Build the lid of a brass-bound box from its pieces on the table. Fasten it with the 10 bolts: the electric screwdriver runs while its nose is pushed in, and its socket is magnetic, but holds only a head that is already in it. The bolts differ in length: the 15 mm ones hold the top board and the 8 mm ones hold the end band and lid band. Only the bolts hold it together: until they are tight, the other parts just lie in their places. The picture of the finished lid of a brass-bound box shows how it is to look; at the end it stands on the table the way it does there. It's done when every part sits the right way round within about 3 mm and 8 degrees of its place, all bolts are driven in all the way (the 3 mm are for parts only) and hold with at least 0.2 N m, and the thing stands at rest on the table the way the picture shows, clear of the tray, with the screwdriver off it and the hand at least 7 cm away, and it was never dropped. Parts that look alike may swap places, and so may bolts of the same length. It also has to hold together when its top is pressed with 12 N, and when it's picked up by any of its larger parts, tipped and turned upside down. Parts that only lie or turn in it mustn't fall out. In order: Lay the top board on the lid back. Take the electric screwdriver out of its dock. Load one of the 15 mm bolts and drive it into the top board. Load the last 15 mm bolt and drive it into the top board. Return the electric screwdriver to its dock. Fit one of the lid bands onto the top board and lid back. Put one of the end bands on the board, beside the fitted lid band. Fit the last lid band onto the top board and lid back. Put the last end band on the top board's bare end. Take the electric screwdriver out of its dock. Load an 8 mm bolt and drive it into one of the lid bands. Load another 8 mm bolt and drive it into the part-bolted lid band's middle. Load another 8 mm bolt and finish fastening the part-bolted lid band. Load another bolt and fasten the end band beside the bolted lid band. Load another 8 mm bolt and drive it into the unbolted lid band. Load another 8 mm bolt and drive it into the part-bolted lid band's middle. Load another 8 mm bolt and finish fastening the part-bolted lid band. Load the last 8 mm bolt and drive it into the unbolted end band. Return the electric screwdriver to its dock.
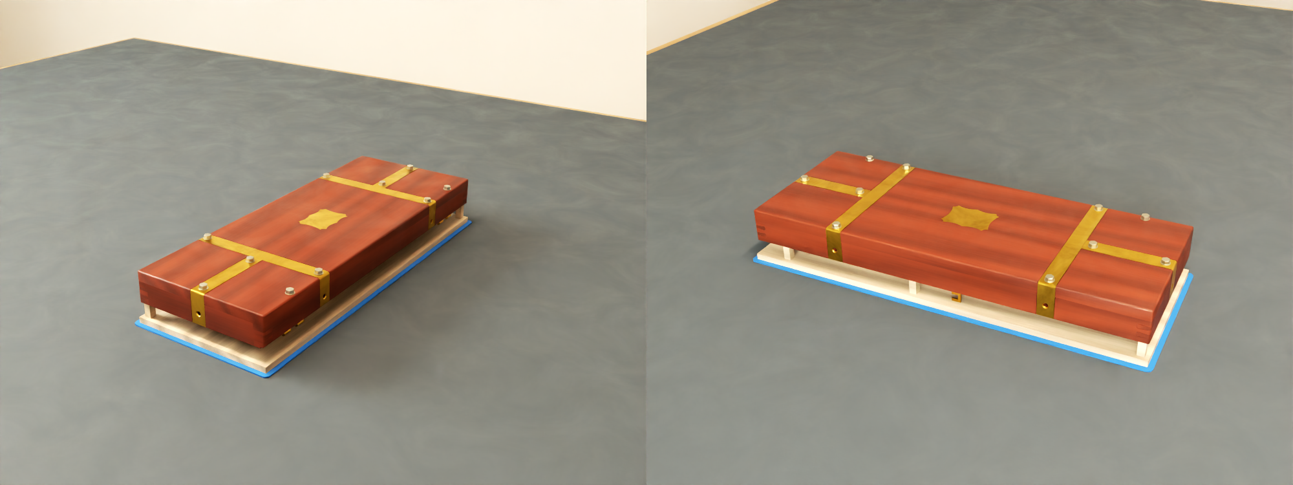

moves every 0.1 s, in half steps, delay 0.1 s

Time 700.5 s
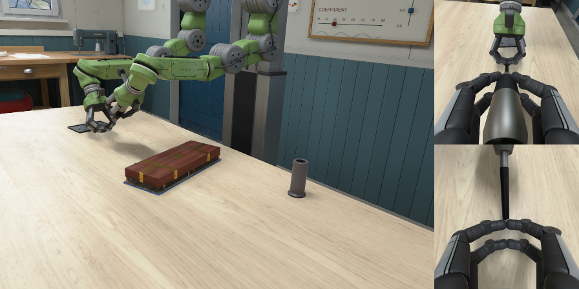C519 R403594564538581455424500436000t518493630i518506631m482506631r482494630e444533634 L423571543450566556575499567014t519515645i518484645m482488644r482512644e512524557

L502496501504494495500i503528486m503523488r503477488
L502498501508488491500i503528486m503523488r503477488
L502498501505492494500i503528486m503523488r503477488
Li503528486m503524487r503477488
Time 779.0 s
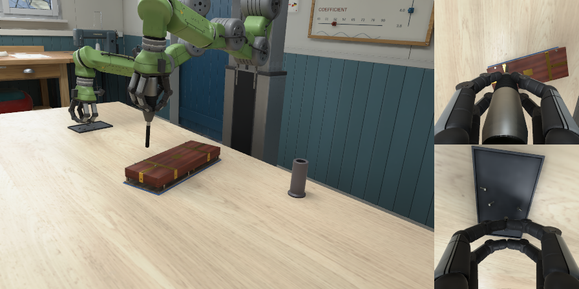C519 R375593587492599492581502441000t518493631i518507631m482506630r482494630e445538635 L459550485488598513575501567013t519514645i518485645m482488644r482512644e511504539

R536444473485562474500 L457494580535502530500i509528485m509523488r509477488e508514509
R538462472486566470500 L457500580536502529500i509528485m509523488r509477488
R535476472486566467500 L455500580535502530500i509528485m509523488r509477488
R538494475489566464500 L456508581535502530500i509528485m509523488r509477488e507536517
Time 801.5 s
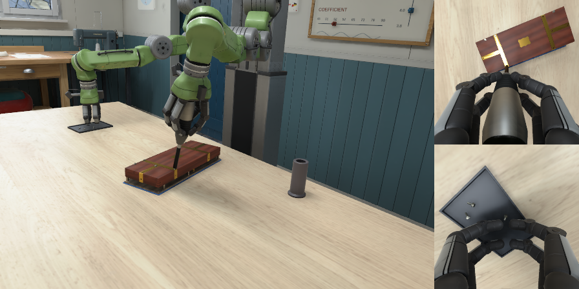C519 R380598602502599512481488597008t518488631i518512630m482512630r482488630e443522635 L485560464481596520580503560012t519514645i518485645m482488644r482512644e521510523

L482490527482500484500i509527486m509523487r509476486
L479490530480500483500i509527486m509523487r509476486
L478492529480500483500i509527486m510523487r509476486
L481494525482500484500i509527486m510523487r509476486
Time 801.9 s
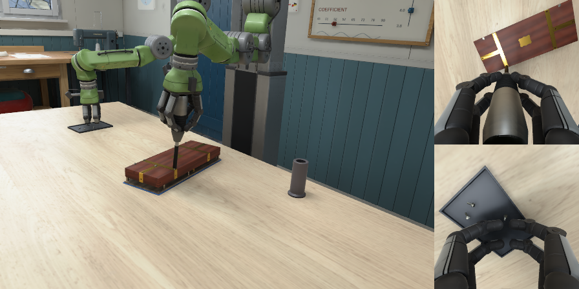C519 R380598602502599512481488597008t518488631i518512630m482512630r482488630e443522635 L481559468493599507580502560012t519514645i518485645m482488644r482512644e518513531

L487494518489500491500i509527486m510523488r509476486
L498496509495500496500i509527486m509523488r509476486
Li509527486m510523488r509476486
Li509527486m510523488r509476486
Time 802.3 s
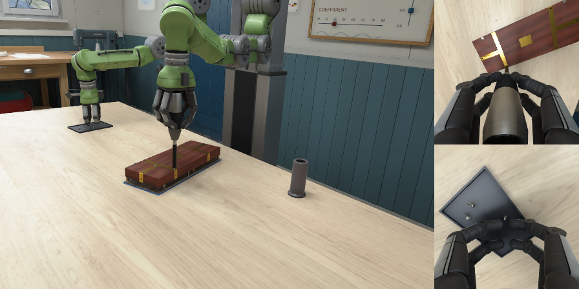C519 R380598602502599512481489597008t518488631i518512630m482512630r482488630e442522635 L479559471499600500580501560012t519514645i518485645m482488644r482512644e516516536

R502498501 L500496503i509527486m510523488r509476486
Li509527486m510523488r509476486
Li509527486m510523488r509476486
Li509527486m510523488r509476486
Li509527486m510523488r509476486
Li509527486m510523488r509476486
Li509527486m510523488r509476486
Li509527486m510523488r509476486
Li509527486m510523488r509476486
Li509527486m510523488r509476486
Li509527486m510523488r509476486
Li509527486m510523488r509476486
Li509527486m510523488r509476486
Li509527486m510523488r509476486
Li509527486m510523488r509476486
Li509527486m510523488r509476486
Li509527486m510523488r509476486
Li509527486m510523488r509476486
Li509527486m510523488r509476486
Li509527486m510523488r509476486
Li509527486m510522488r509476486
Li509527486m510522488r509476486
Li509527486m510523488r509476486
Li509527486m510523488r509476486
Li509527486m510523488r509476486
Li509527486m510523488r509476486
Li509527486m510523488r509476486
Li509527486m510523488r509476486
Li509527486m510522488r509476486
Li509527486m510522488r509476486
Li509527486m510523488r509476486
Li509527486m510523488r509476486
Li509527486m510523488r509476486
Li509527486m510522488r509476486
Li509527486m510522488r509476486
Li509527486m510522488r509476486
Li509527486m510523488r509476486
Li509527486m509523488r509476486
L502500501i509527486m510522488r509476486
L502504501i509527486m510522488r509476486
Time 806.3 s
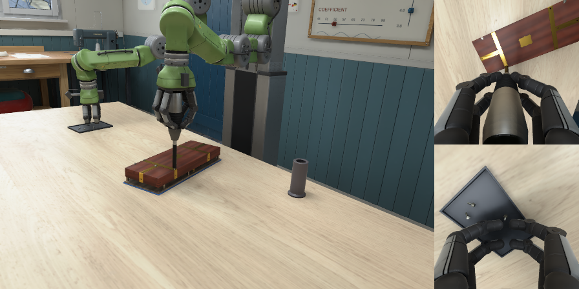C519 R380597602502599512481489597008t518488631i518512630m482512630r482488630e442522635 L479559471499600500580501559012t519514645i518485645m482488644r482512644e516516536

L500508503i509527486m509523488r509476486
L500508503i509527486m509523488r509476486
Li509527486m509523488r509476486
L500506500i509527486m509523488r509476486
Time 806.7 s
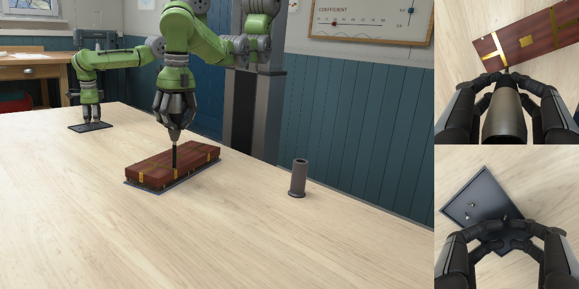C519 R380597602502599512481489597008t518488631i518512630m482512630r482488630e442522635 L479560471499600500580501560012t519514645i518485645m482488644r482512644e516516536

Li509527486m509522488r509476486
L503506503i509527486m509523488r509476487
Li509527486m509523488r509476487
L505506504i509527486m509523488r509476487
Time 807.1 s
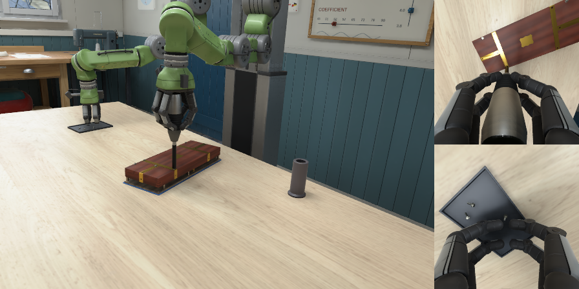C519 R380597602502599512481489597008t518488631i518512630m482512630r482488630e442522635 L479560471499600500580501560012t519514645i518485645m482488644r482512644e516516536

Li509527486m509523488r509476487
L502506504i509527486m509523488r509476487
L500508503i509527486m509523488r509476486
Li509527486m509523488r509476486
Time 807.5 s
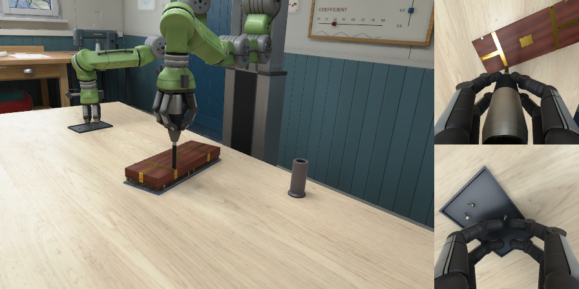C519 R380597602502599512481489597008t518488631i518512630m482512630r482488630e442522635 L479560471498600499580502560012t519514645i518485645m482488644r482512644e516517536

L502506501i509527486m509523488r509476487
L502506501i509527486m509523488r509476487
Li509527486m509523488r509476487
L503508503i509527486m509523488r509476487
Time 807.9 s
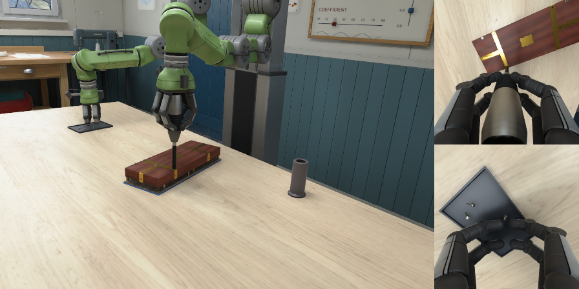C519 R380597602502599512481489597008t518488631i518512630m482512630r482488630e442522635 L479560471499600499580501560012t519514645i518485645m482488644r482512644e516517536

Li509527486m509523488r509476487
Li509527486m509523488r509476487
Li509527486m509523488r509476487
Li509527486m509523488r509476487
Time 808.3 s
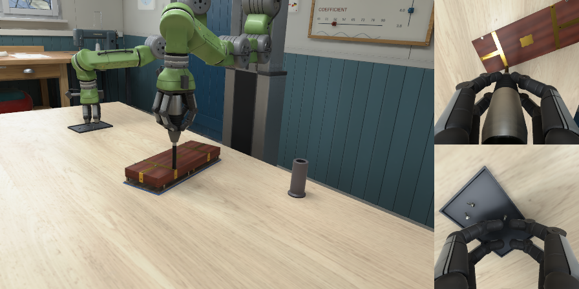C519 R380597602502599512481489597008t518488631i518512630m482512630r482488630e442522635 L479561471498600499580502560012t519514645i518485645m482488644r482512644e516517536

L500508503i509527486m509523488r509476487
Li509527486m509523488r509476487
L503508503i509527486m509523488r509476487
Li509527486m509523488r509476487
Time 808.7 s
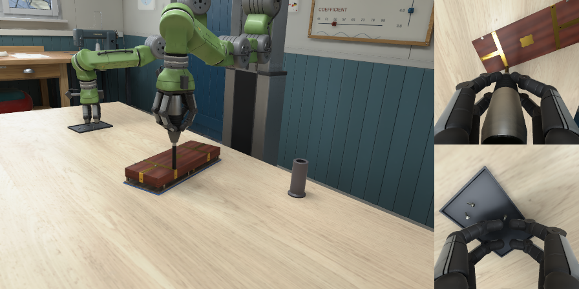C519 R380597602502599512481489597008t518488631i518512630m482512630r482488630e442522635 L478561471499600499580502560012t519514645i518485645m482488644r482512644e516517536

Li509527486m509523488r509476487
Li509527486m509523488r509476487
Li509527486m509523488r509476487
L500508503i509527486m509523488r509476487
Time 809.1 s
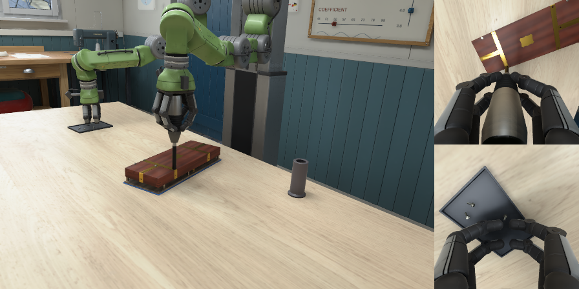C519 R380597602502599512481489597008t518488631i518512630m482512630r482488630e442522635 L479561471498600499580502560012t519514645i518485645m482488644r482512644e516517536

Li509527486m509523488r509476487
Li509527486m509523488r509477487
L503508503i509527486m509523488r509477487
Li509527486m509523488r509477487
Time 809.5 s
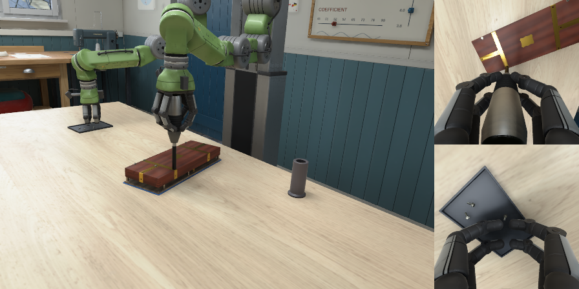C519 R380597602502599512481489597008t518488631i518512630m482512630r482488630e442522635 L478561471499600499580502560012t519514645i518485645m482488644r482512644e516517536

Li509527486m509522488r509476487
Li510527486m509522488r509476487
Lt497483492i510527486m510522489r509476487
Li510527487m510522489r509476487
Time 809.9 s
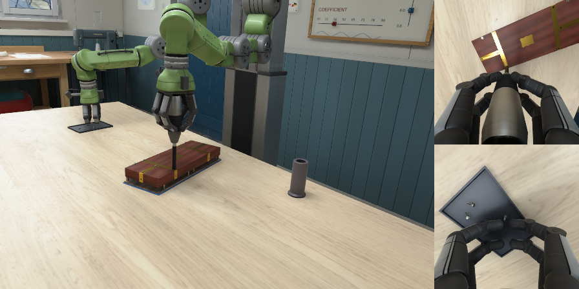C519 R380597602502599512481489597008t518488631i518512630m482512630r482488630e442522635 L479561471498600499580502560012t519513644i518485645m482488644r482512644e516517536

Li510527487m510522489r509476487
Li510527487m510522489r509476487
L503508503i510527486m510522489r509476487
Li510527486m510522489r509476487
Li510527486m510522489r509476487
Li510527486m510522489r509476487
Li510527486m510522489r509476487
Li510527486m510522489r509476487
L502510504i510527486m510522489r509476487
Li510527486m509522489r509476487
Li510527486m509522489r509476487e507392514
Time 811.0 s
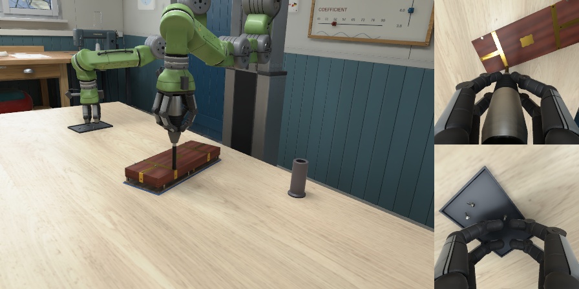C519 R380597602502599512481489597008t518488631i518512630m482512630r482488630e442522635 L479561471498600499580502560012t519514644i518485645m482488644r482512644e516517536

L503508503i510527486m509522489r509476487
L506508502i510527486m509522489r509476487
L505504504i510527486m509522488r509476487
L503496503i510527487m509522489r509476487e498510499
